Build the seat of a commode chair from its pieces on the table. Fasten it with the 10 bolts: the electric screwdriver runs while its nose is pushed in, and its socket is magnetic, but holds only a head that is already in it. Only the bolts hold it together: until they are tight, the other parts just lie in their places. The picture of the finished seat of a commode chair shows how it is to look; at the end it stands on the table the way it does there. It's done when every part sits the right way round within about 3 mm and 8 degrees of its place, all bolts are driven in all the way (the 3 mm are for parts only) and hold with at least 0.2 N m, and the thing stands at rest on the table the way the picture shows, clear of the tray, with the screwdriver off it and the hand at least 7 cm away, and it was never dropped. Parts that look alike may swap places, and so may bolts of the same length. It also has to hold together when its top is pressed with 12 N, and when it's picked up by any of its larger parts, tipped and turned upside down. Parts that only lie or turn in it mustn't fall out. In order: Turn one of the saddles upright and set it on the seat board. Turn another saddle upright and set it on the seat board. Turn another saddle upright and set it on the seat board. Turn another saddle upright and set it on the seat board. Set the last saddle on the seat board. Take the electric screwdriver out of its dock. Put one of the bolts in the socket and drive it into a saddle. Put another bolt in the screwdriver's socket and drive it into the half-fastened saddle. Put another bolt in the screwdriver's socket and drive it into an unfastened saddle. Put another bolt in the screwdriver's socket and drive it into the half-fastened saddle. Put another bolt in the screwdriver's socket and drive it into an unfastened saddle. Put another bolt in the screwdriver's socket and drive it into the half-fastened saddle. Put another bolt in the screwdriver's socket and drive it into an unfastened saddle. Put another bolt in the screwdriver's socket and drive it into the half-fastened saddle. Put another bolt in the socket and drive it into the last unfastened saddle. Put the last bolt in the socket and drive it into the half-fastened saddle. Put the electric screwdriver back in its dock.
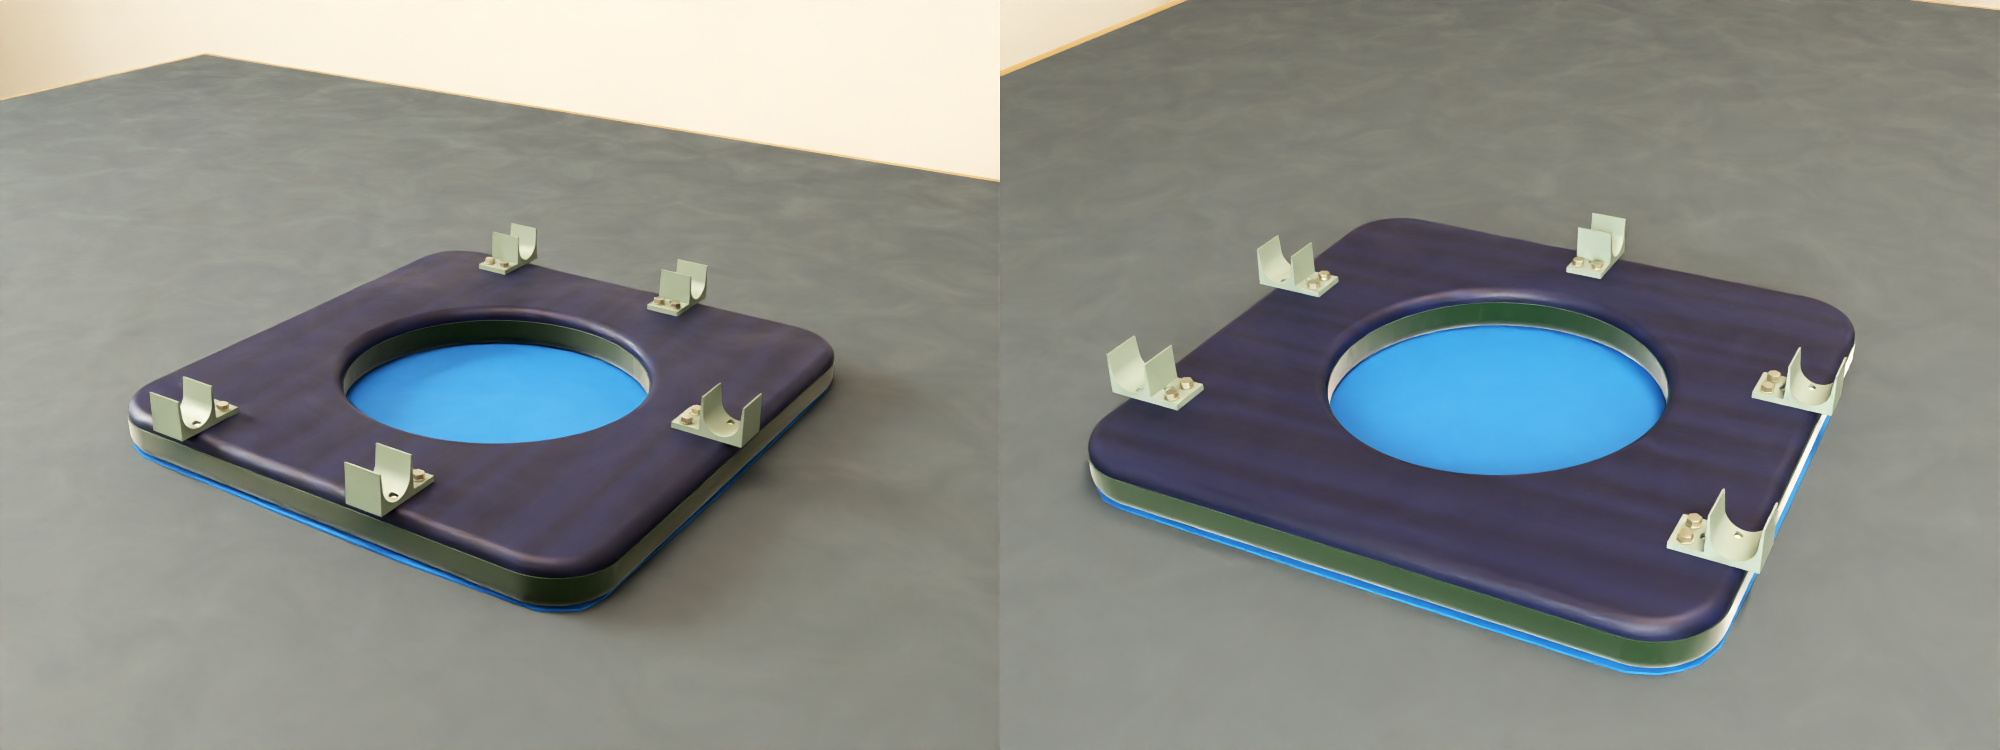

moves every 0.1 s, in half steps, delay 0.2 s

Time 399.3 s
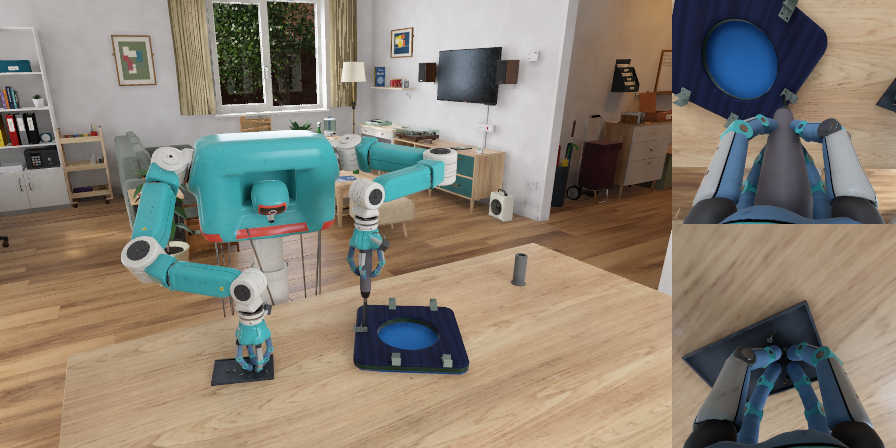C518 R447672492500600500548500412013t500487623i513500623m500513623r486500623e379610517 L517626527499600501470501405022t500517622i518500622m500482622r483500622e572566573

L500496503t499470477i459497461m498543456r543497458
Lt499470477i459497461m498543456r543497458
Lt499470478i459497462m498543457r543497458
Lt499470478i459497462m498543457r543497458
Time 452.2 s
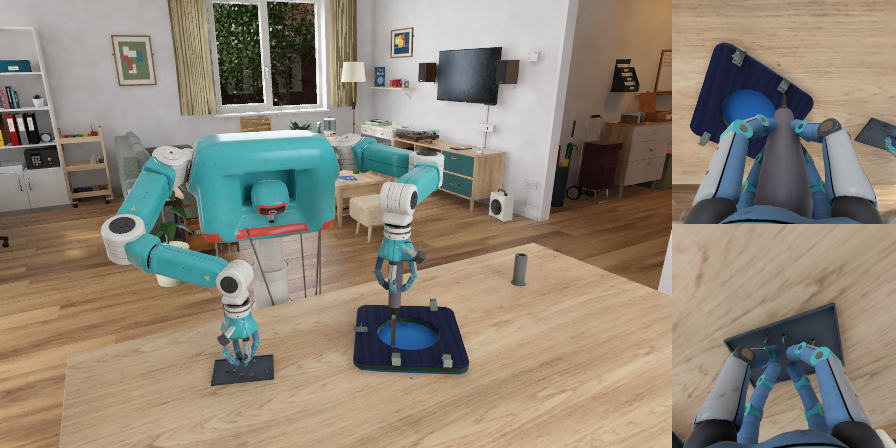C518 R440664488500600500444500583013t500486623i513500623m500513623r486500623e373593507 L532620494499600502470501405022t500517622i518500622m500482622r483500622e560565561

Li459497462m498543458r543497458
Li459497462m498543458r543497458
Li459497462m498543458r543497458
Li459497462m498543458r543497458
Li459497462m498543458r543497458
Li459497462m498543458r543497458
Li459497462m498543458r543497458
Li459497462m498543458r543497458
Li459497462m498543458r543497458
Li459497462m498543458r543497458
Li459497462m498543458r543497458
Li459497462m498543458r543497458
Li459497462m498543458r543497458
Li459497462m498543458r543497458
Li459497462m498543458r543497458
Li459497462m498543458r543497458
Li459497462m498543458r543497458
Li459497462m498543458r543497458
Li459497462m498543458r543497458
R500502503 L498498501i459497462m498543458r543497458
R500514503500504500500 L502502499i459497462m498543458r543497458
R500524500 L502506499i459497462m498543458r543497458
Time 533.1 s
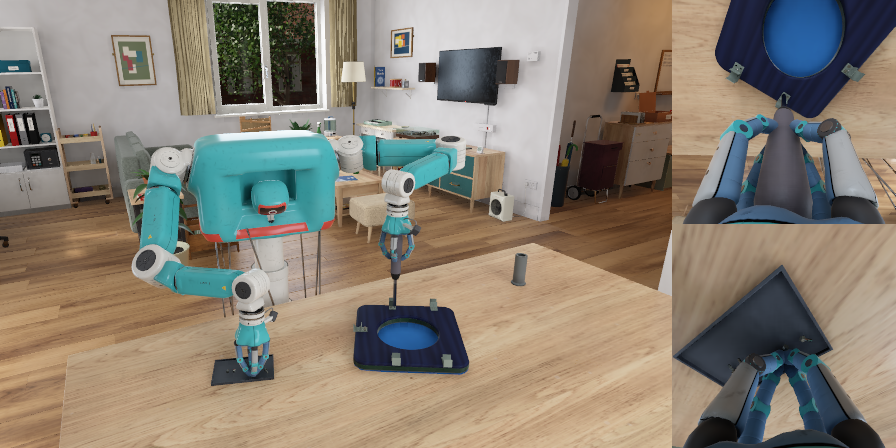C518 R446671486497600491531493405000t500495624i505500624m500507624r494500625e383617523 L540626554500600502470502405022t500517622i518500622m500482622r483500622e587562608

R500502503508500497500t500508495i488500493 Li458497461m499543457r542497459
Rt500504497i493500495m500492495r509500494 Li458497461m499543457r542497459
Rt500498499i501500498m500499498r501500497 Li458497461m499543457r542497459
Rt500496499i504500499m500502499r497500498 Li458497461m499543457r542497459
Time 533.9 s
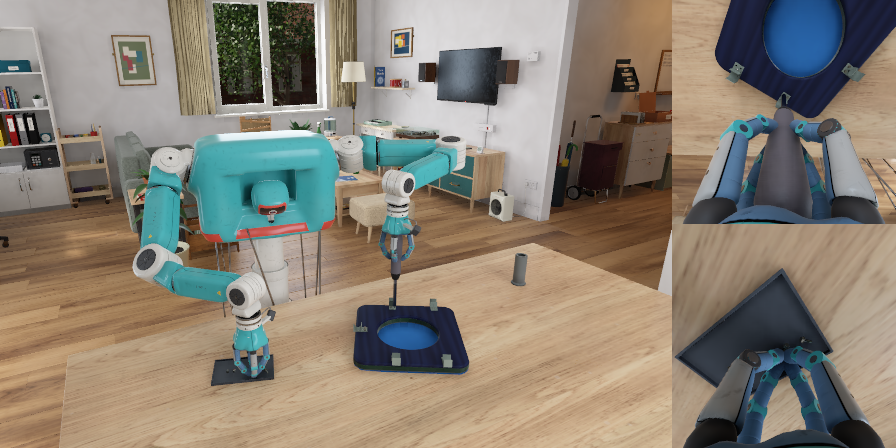C518 R447671486500600500531500405005t500491623i509500623m500509623r491500623e383617522 L540626554499600502470502405022t500517622i518500622m500482622r483500622e587562608

Li458497461m499543457r542497459
Li458497461m499543457r542497459
Rr499500500 Li458497461m499543457r542497459
Li458497461m499543457r542497459
Rm500501500 Li458497461m499543457r542497459
Li458497461m499543457r542497459
Li458497461m499543457r542497459
Li458497461m499543457r542497459
Rt500501500i499500500m500499500r501500500 Li458497461m499543457r542497459
Rt500504500i496500500m500495500r505500500 Li458497461m499543457r542497459
Li458497461m499543457r542497459
Rt500505500i495500500m500495500r505500500 Li458497461m499543457r542497459
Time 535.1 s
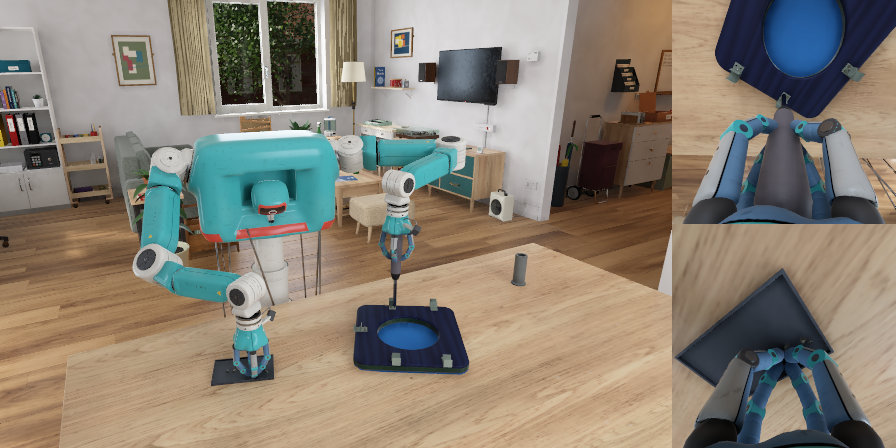C518 R446672486500600500531500405006t500491623i509500623m500510623r490500623e383617522 L540626554499600502470502405022t500517622i518500622m500482622r483500622e587562608

Rt500503499i497500498m500497498r504500498 Li458497461m499543457r542497459
Rt500511493i484500490m500483490r517500490 Li458497461m499543457r542497459
Rt500519487i473500480m500472480r528500480 Li458497461m499543457r542497459
Rt500522484i469500475m500468474r532500474 Li458497461m499543457r542497459
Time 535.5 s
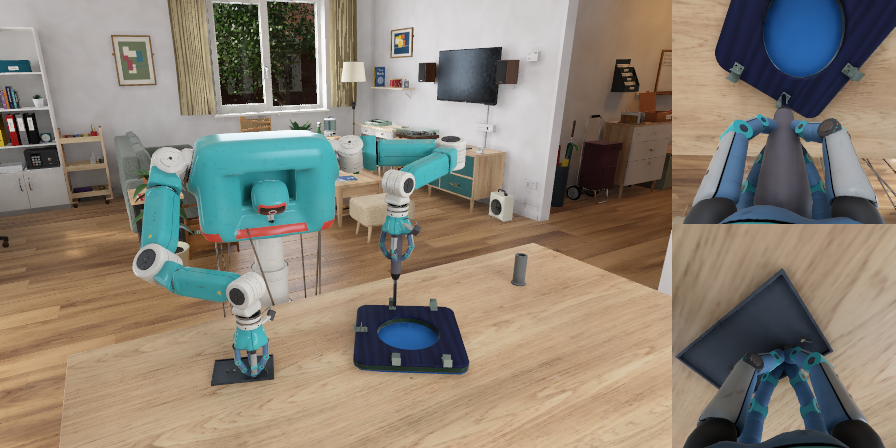C518 R447671486500600499531500405001t500493624i507500624m500508624r492500624e383617522 L540626554500600502470502405022t500517622i518500622m500482622r483500622e587562608

Ri471500476 Li458497461m499543457r542497459
Li458497461m499543457r542497459
R500488503 L501496502i458497461m499543457r542497459
R500476503 L501498502i458497461m499543457r542497459
R500468500 L500498503i458497461m499543457r542497459
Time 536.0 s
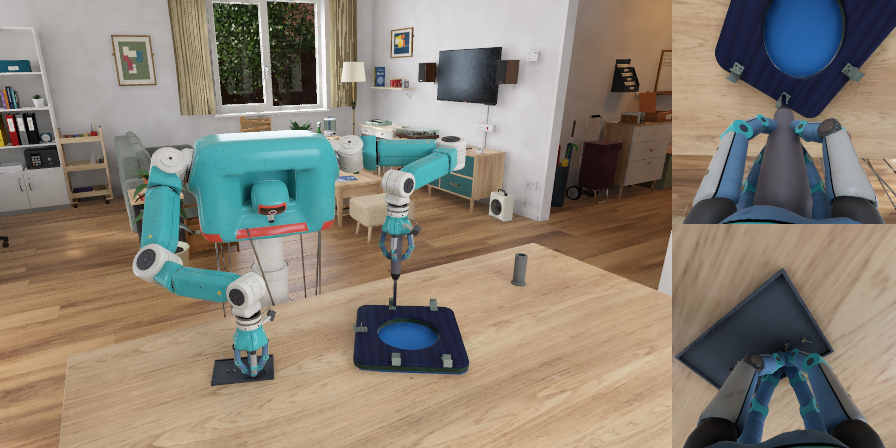C518 R446672486500600499531500405000t500496622i504500622m500506623r494500623e383617522 L540626554500600502470502405022t500517622i518500622m500482622r483500622e587562608

R500464500 L498498501i458497461m499543457r542497459
R500468500 L498500501i458497461m499543457r542497459
R498474501 L501500502i458496461m499543457r542497459
R498482501 L501500502i458496461r542497459
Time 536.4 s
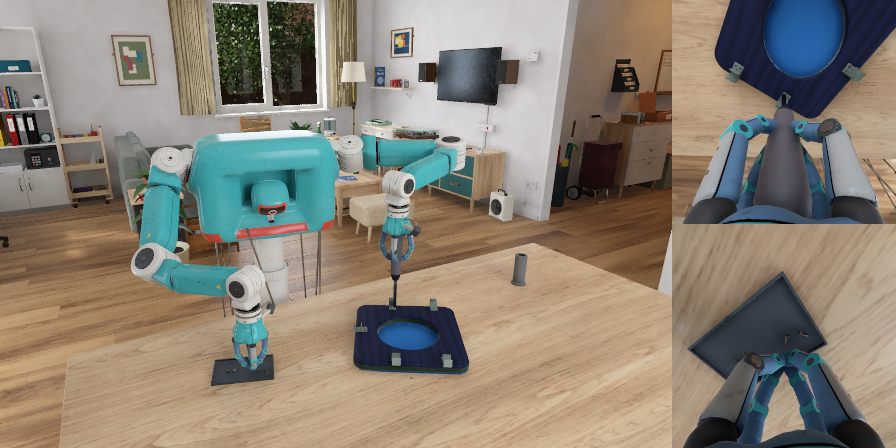C518 R447666486500600499531500405000t500496622i504500622m500506623r494500623e383616521 L540627554499600502470502405022t500517622i518500622m500482622r483500622e587563608

Li458496461m499543457r542497459
Li458496461m499543457r542497459
Li458496461m499543457r542497459
Li458496461m499543457r542497459
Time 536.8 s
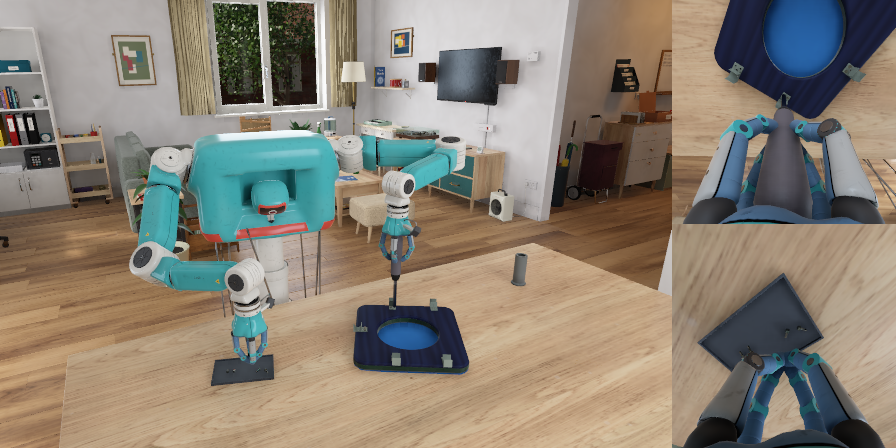C518 R446663487500600499531500405000t500496622i504500622m500506623r494500623e382615520 L540627554499600502470502405022t500517622i518500622m500482622r483500622e587563608

Li458496461m499543457r542497459
Li458496461m499543457r542497459
Li458496461m499543457r542497459
Li458496461m499543457r542497459
Li458496461m499543457r542497459
Li458496461m499543457r542497459
Li458496461m499543457r542497459
Li458496461m499543457r542497459
Li458496461m499543457r542497459
Li458496461m499543457r542497459
Li458496461m499543457r542497459
Li458496461m499543457r542497459
Li458496461m499543457r542497459
Li458496461m499543457r542497459
Li458496461m499543457r542497459
Li458496461m499543457r542497459
Li458496461m499543457r542497459
Li458496461m499543457r542497459
Li458496461m499543457r542497459
Li458496461m499543457r542497459
R501498502500510500500t500517488i476500481m500473479r527500479 L500502500i458496461m499543457r542497459
R504500505500522500500t500506495i489500492m500486490r514500490 L500504500i458496461m499543457r542497459
R505502506500528500500t500494500i505500500m500502498r498500498 L501504502i458496462m499543458r542497460
R506504508502530499500t500491501i510500501m500507500r493500500 L502504503i458496462m499543458r542497460
R505502506500522500500 L502506503i458496461m499543457r542497459
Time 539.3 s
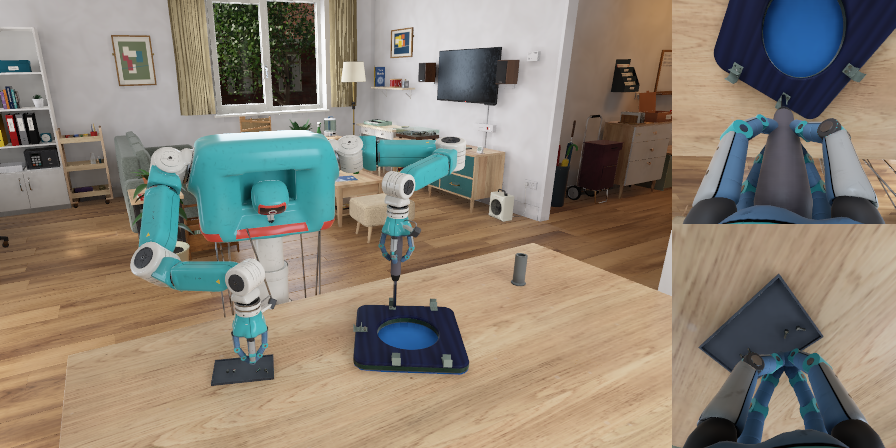C518 R447663487500600500523500403000t500496622i504500622m500506623r494500623e383615521 L540628554499600502470502405022t500517622i518500622m500482622r483500622e587563608

Ri506500501 L501506504i458496462m499543457r542497460
L500506503i458496461m499543457r542497459
L498506501i458496461m499543457r542497459
Li458496461r542497459
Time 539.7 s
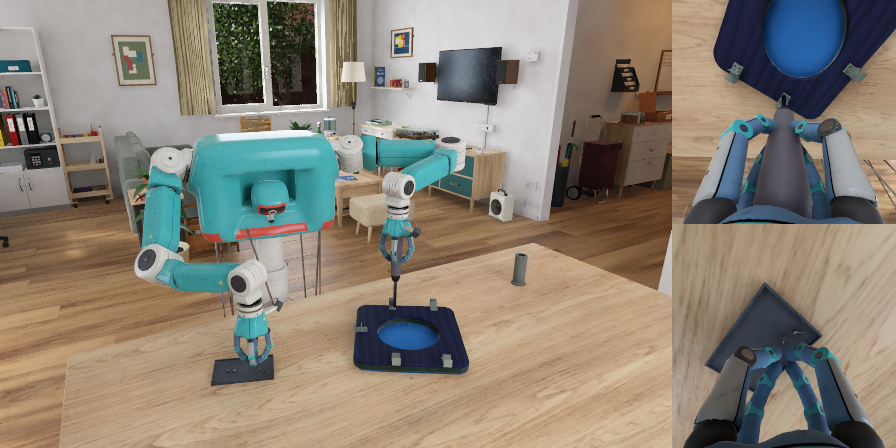C518 R448664488500600500508500400012t500487623i513500623m500512623r488500623e384617523 L541628554499600502470502405022t500517622i518500622m500482622r483500622e587563608

Li458496462m499543458r542497460
Li458496462m499543458r542497460
L501506502i458496461r542497459
Li458496461m499543457r542497459
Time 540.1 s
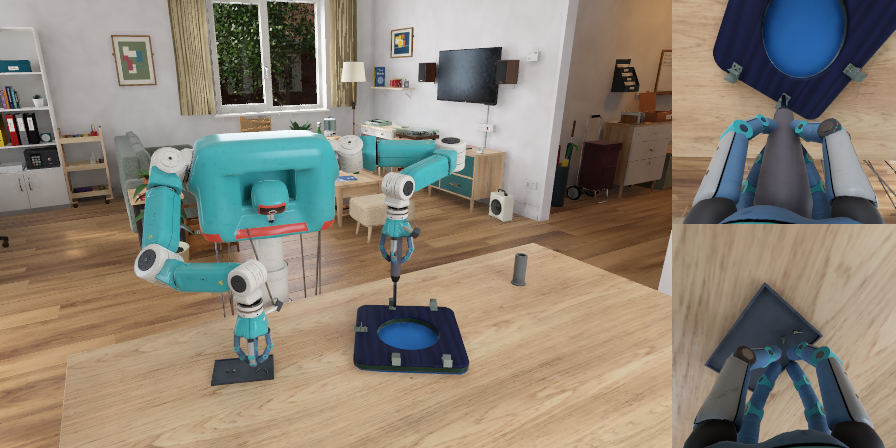C518 R448664488500600500508500400013t500487623i514500623m500513623r487500623e384617523 L540628554500600502470502405022t500517622i518500622m500482622r483500622e587563608

Li458496461m499543457r542497459
Li458496461m499543457r542497459
Li458496462m499543458r542497460
L500506503i458496462m499543458r542497460
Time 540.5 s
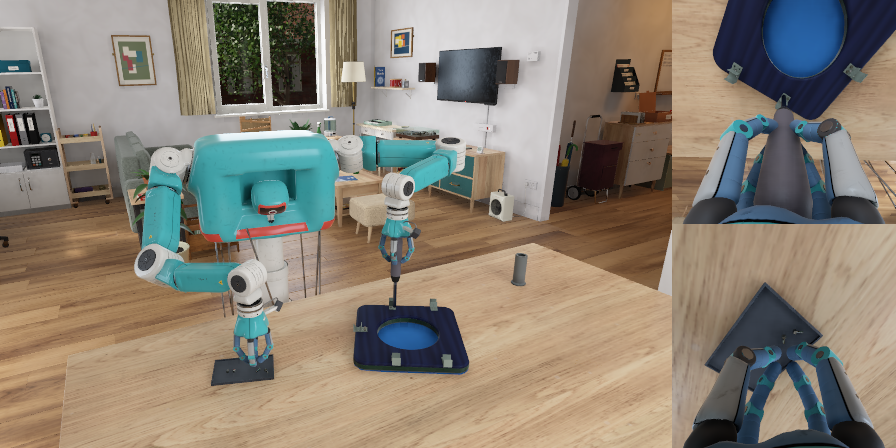C518 R448664488500600500508500400013t500487623i514500623m500513623r487500623e384617523 L540628554500600502470502405022t500517622i518500622m500482622r483500622e587564608

Li458496461m499543457r542497459
Li458496461m499543457r542497459
Li458496461m499543457r542497459
Li458496461r542497459
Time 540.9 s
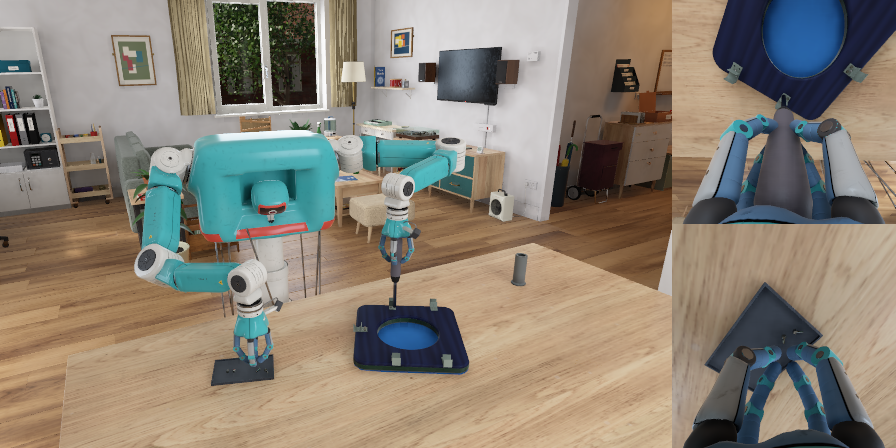C518 R448664488500600500508500400013t500487623i514500623m500513623r487500623e384617523 L540629554500600502470502405022t500517622i518500622m500482622r483500622e587564608

L501506502i458496462m499543458r542497460
Li458496462m499543458r542497460
Li458496461m499543457r542497459
Li458496461m499543457r542497459
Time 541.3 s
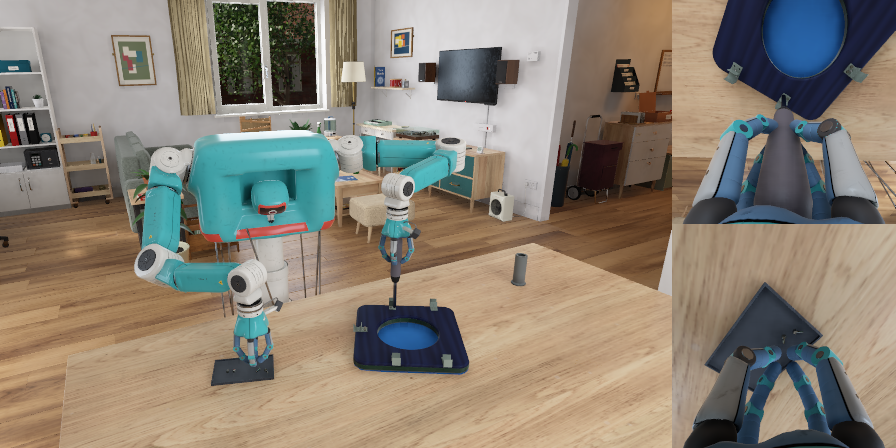C518 R448664488500600500508500400013t500487623i514500623m500513623r487500623e384617523 L540629554500600502470502405022t500517622i518500622m500482622r483500622e587564608

Li458496461m499543457r542497459
L500506503i458496462m499543458r542497460
Li458496462m499543458r542497460
L501506502i458496461m499543457r542497459
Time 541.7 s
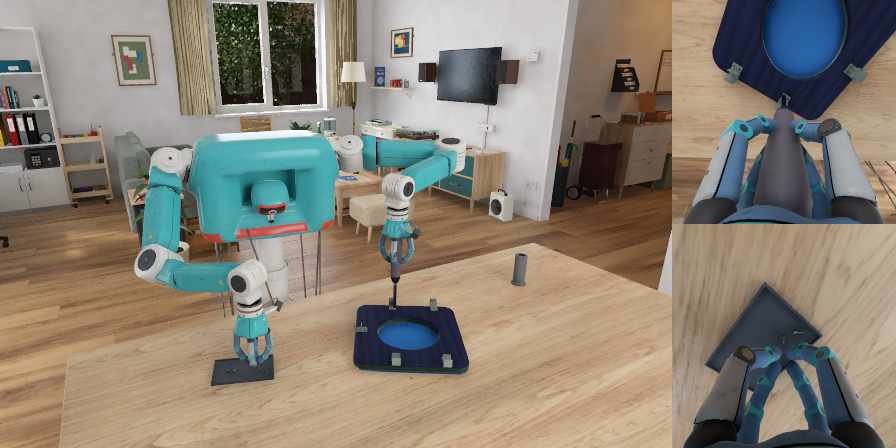C518 R448664488500600500508500400013t500487623i514500623m500513623r487500623e384617523 L540629554500600502470502405022t500517622i518500622m500482622r483500622e587564608

Li458496461m499543457r542497459
Li458496461m499543457r542497459
Li458496462m499543458r542497460
L501506502i458496461m499543458r542497459
